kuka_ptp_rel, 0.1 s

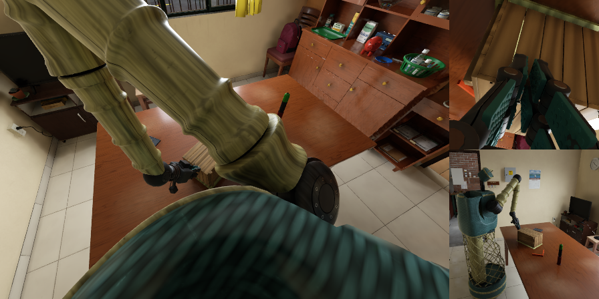R joints 130 -10 16 140 -89 -40 17, 429 -228 167, 3 -58 -81, 100 5 0, 6. Torso joints 740. Base. Head -50 54. Camera 98 -56 819, 38 -45 -81, -76 -65 0

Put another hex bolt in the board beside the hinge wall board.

PTP_REL {A1 -0.16, A2 -0.06, A3 -0.07, A4 -0.08, A5 -0.12, A6 0.04, A7 0.12}
GRIP(5.4)
